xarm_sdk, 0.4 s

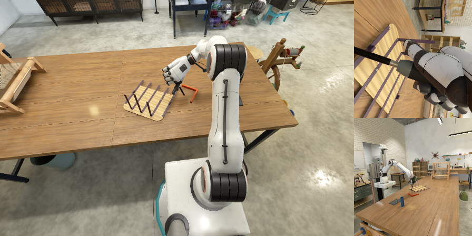R 718 135 152, 45 61 -65, -82 57 -4, 0, tips 92 136 112, 31 61 108, 7 57 92, -17 60 83, -41 64 74. Base. Camera 11 148 789, 53 -6 -85, -12 -99 0
arm.set_servo_cartesian([717.8, 134.6, 152.0, -176.4, 49.5, -121.8])
arm.set_gripper_position(0)
arm.move_thumb(91.6, 136.3, 112.1)
arm.move_index(30.7, 61.0, 108.2)
arm.move_middle(7.4, 57.1, 92.4)
arm.move_ring(-16.8, 59.6, 83.0)
arm.move_little(-41.3, 63.8, 74.4)
base.move(0.0, 0.0, 0.0)

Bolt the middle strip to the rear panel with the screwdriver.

arm.set_servo_cartesian([741.6, 224.8, 182.8, -183.9, 61.8, -131.8])
arm.move_thumb(91.7, 136.4, 112.5)
arm.move_index(31.0, 61.9, 104.1)
arm.move_middle(7.3, 58.6, 89.1)
arm.move_ring(-16.9, 60.8, 81.4)
arm.move_little(-41.3, 64.0, 74.2)
base.move(-0.1, -0.1, 0.0)
